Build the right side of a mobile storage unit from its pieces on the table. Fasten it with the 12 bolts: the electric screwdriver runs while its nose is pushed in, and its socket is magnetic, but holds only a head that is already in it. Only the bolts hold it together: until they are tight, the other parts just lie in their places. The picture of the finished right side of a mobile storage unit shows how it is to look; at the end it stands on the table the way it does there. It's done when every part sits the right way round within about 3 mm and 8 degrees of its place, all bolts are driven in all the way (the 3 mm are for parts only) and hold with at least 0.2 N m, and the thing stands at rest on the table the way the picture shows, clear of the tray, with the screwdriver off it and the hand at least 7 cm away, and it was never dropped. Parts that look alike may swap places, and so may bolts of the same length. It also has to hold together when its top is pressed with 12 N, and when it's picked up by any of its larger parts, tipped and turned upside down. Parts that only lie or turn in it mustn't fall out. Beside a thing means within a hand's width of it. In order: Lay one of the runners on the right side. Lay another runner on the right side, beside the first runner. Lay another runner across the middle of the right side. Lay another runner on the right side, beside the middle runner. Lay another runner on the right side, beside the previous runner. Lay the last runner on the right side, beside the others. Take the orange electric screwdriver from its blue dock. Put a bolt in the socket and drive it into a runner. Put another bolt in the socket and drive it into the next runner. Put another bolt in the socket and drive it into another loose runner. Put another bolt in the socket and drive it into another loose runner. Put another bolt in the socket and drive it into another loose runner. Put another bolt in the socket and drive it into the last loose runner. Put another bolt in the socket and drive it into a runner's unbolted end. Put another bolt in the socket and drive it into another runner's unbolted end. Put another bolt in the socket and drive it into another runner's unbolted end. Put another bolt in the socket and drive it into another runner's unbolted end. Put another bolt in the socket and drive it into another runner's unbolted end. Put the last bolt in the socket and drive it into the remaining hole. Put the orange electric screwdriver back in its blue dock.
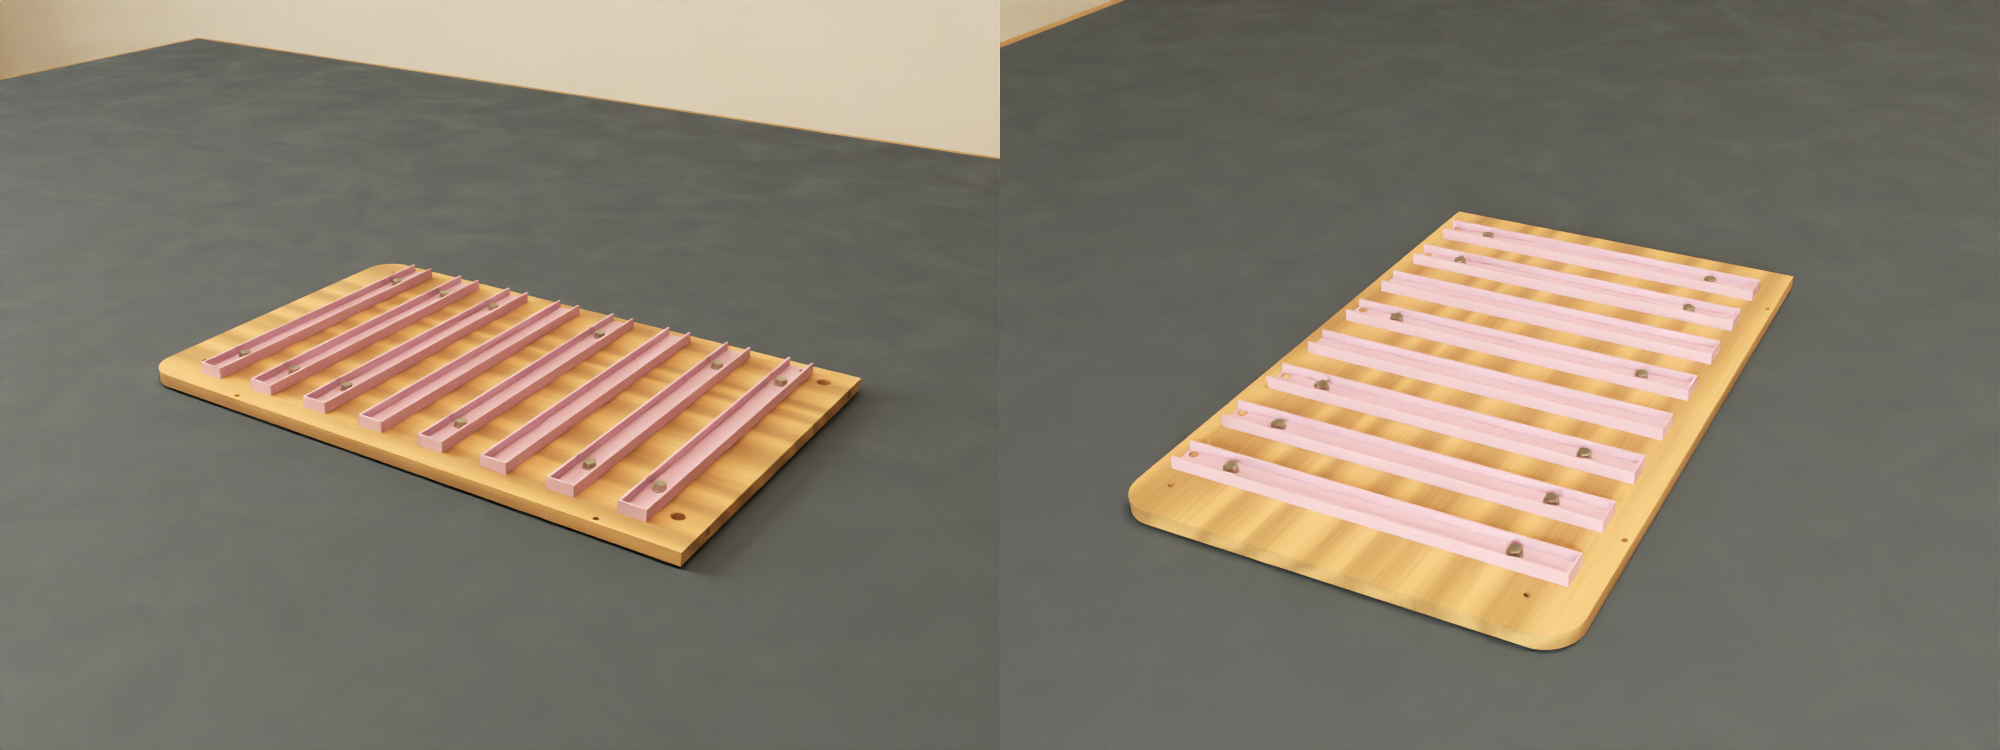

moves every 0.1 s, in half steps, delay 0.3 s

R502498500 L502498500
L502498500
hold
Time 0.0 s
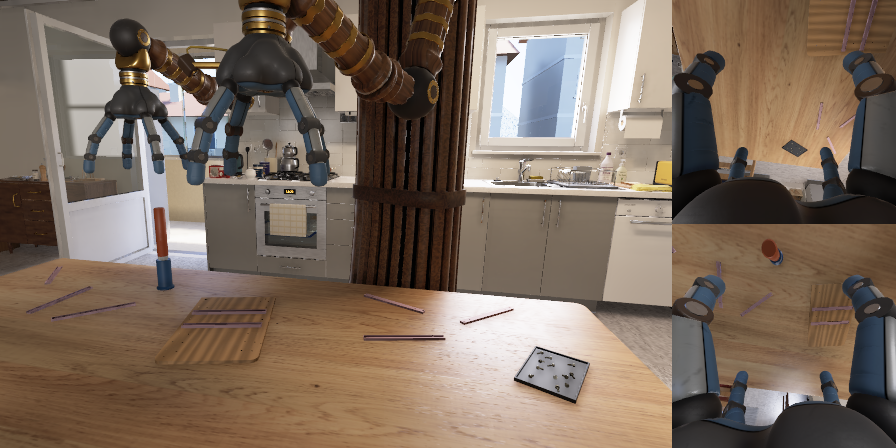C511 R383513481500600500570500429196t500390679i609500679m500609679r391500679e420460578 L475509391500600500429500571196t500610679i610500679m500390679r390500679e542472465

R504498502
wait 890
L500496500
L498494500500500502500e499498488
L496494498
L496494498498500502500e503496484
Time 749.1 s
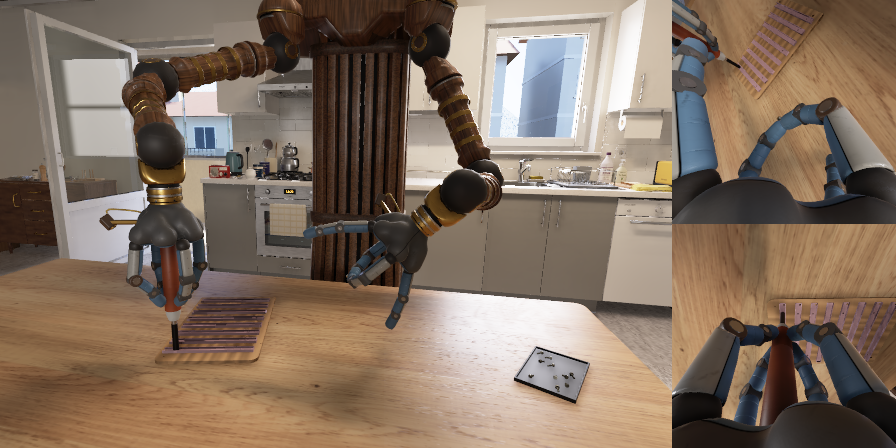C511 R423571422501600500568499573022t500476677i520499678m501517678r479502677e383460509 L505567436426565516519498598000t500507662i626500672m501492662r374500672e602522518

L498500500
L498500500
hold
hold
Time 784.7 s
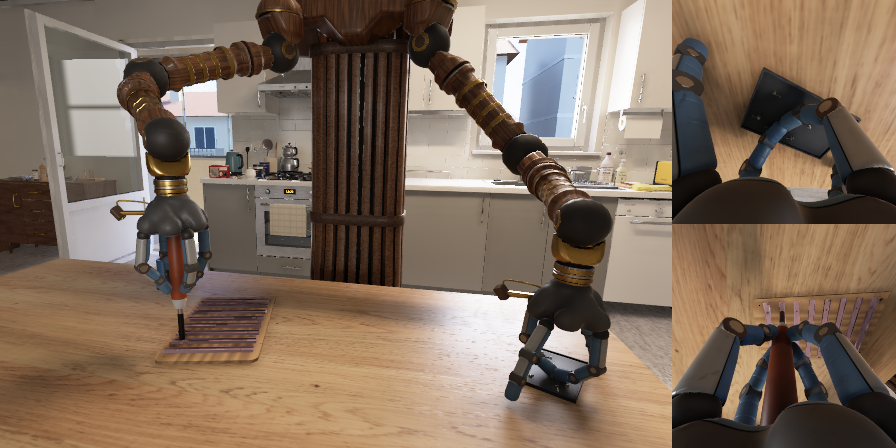C511 R422569431501600500571499570022t500475677i520499678m501517678r479501677e375458516 L600601405494600497448500585000t500507662i626500671m500492662r358500661e625505507

Lr508500506
Ri458501468
hold
hold
hold
hold
Rr539495470
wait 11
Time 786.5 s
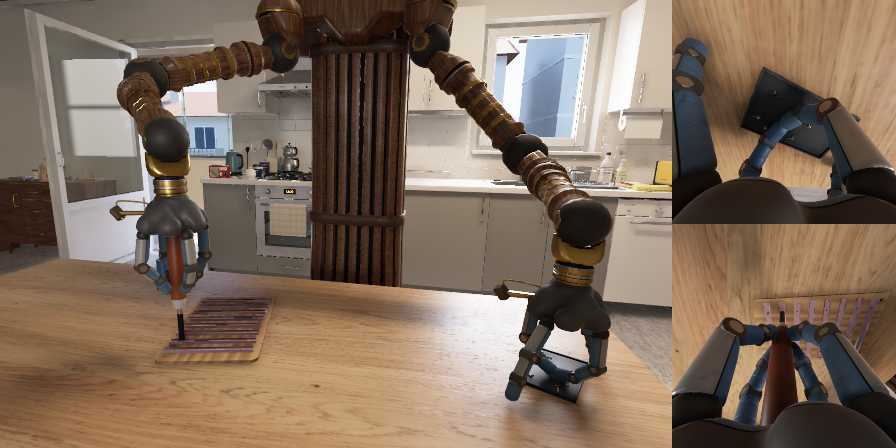C511 R422569431501600500571499570022t500475677i520499678m501517678r479501677e375458516 L600601405495600497448500585000t500507662i626500671m500492662r359500661e625505507

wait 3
R500498502
R500504502 L496498502
R500508502 L496492500
R500508502 L498486500
R500512504 L498476502r508500506e510492499
R500512504 L492464505500502504500r508500505
R500510504 L477456510499506506500r508500505
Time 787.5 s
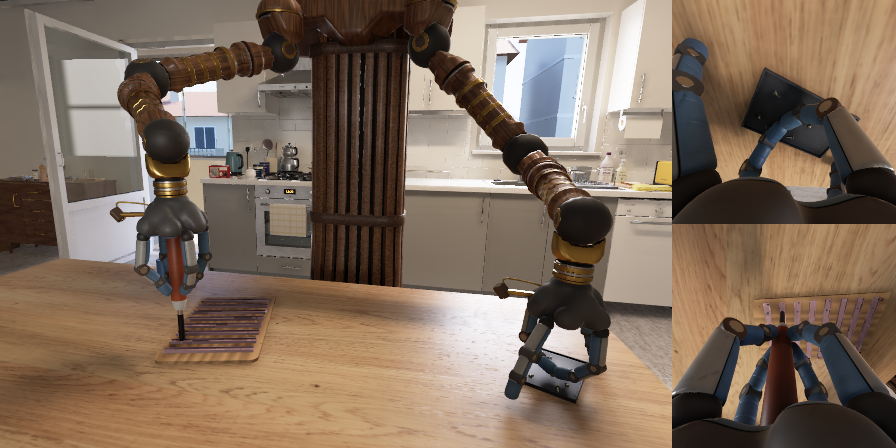C511 R422570431502600500571499570022t500475677i520499678m501517678r479501677e375459516 L600600405494600497448500585000t500507662i626500671m500492662r364500665e625504507

R498512504 L450460518501512512500
R498514504r539495471 L428468524500516518500
R498516504e508506495 L417472529500518520500e493510507
R500518504 L413474531502520520500
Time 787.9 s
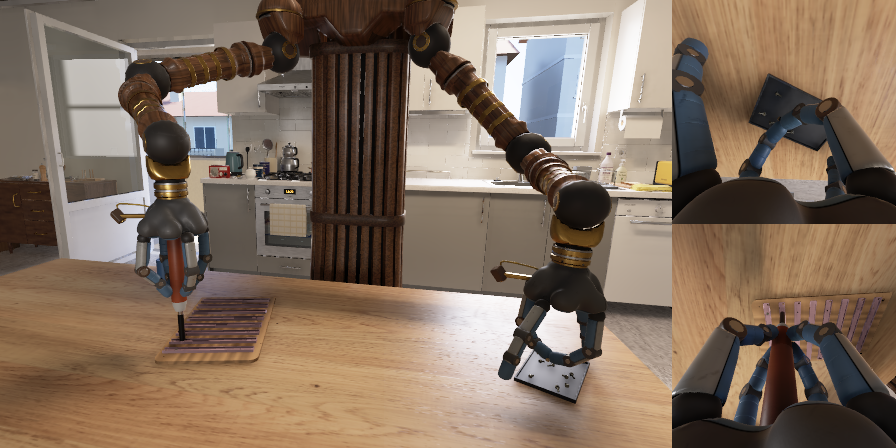C511 R422570431501600500571499570022t500475677i520499678m501517678r479501677e375459516 L592591407487599497454497589000t500507662i626500671m500492662r373500671e628504509

R500520504i459501469m499460469r538499472 L413476531502520522500
R499524506 L411478530502520522500e486514503
R499526506r538498472 L413476529500520522500
R499528506 L413476527500520522500
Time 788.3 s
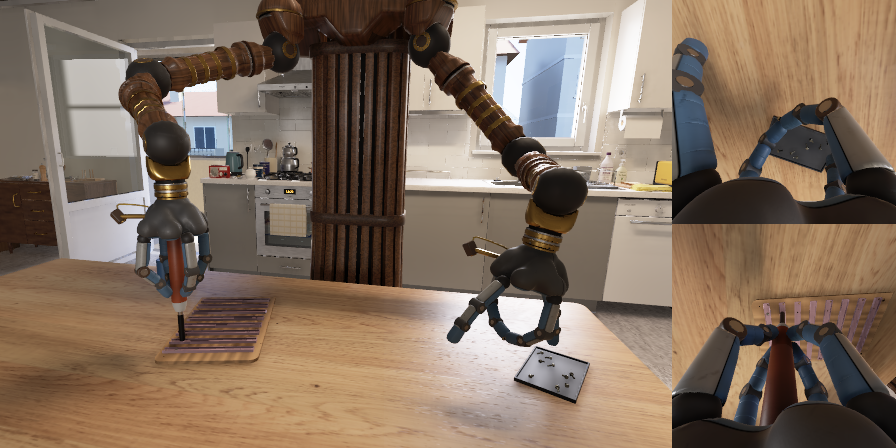C511 R422570431501600500571499570022t500476677i520499678m501517678r479502677e376459515 L572585414471596500469490594000t500507662i626500671m500492662r374500672e625508513

R499530506 L413476529500518522500e482510500
R499532506 L413476529498518522500
R499534506 L415476529496518524500
R499536506 L413478531496518524500
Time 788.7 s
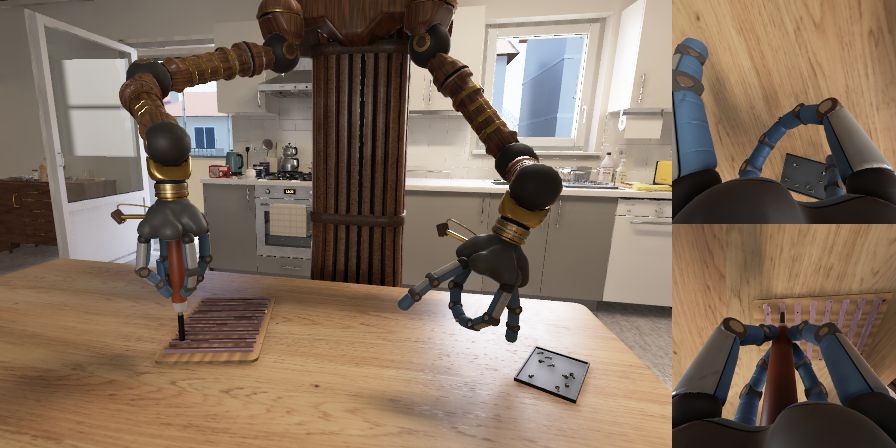C511 R422571431501600500571499570022t500476677i520499678m501517678r479502677e376459515 L552580420456590505485488598000t500507662i626500671m500492662r374500672e622511514

R499538508 L413476529496518522500e478512500
R499540508 L411476526496518524500
R499542508 L413476527496516524500
R499544508 L413476529494516524500e474516504
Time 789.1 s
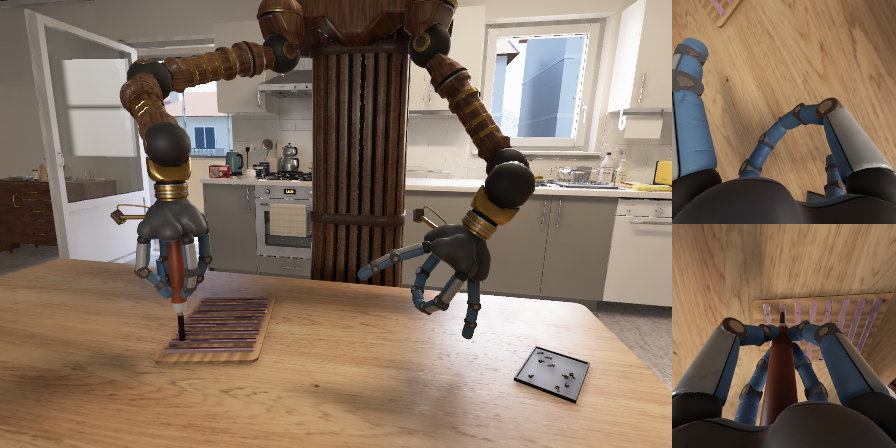C511 R422571431501600500571499570022t500476677i520499678m501517678r479502677e376459515 L535575426444583508499489599000t500507662i626500671m500492662r374500672e617514515

R499546508 L415476529494516524500
R499548508 L421480527496514522500
L434486522496512518500
R499548508 L448490516497510514500
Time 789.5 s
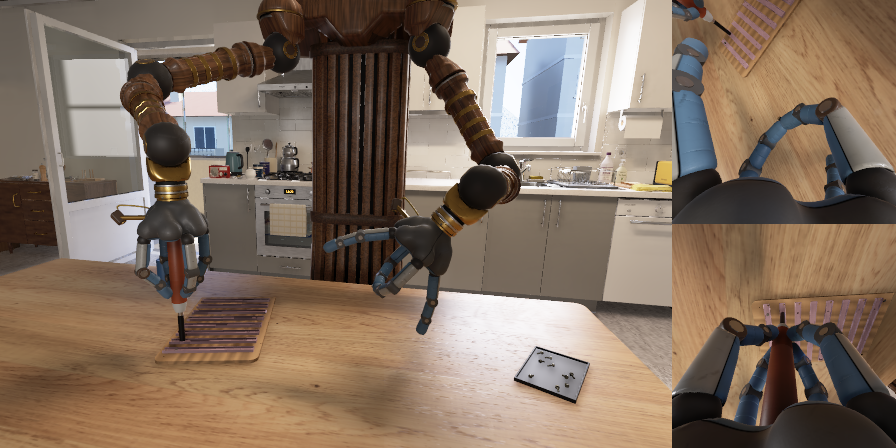C511 R422571431501600500571499570022t500476677i520499678m501517678r479502677e376460515 L514569433430571513515496599000t500507662i626500671m500492662r374500672e611518516

L467492509497506510500
R499548508 L480496504
L490498501500500502500e502498496
hold
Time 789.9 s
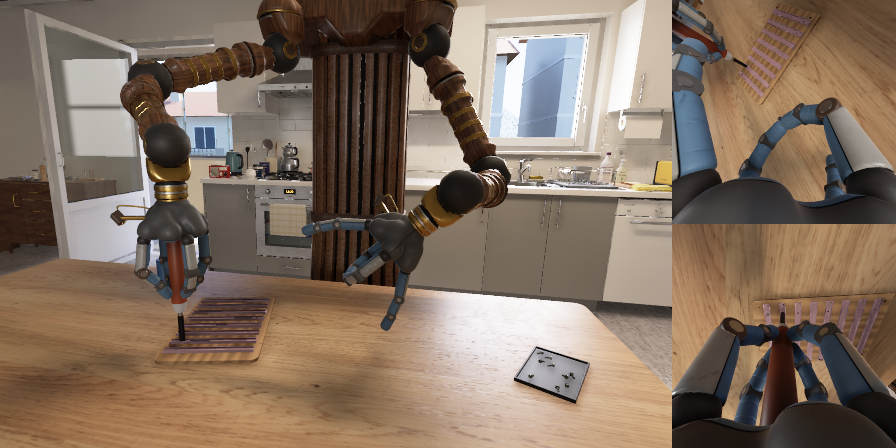C511 R422571431501600500571499570022t500476677i520500678m501517678r479502677e377460515 L504567436426565516521499598000t500507662i626500671m500492662r374500672e606520516

hold
R499548508
hold
hold
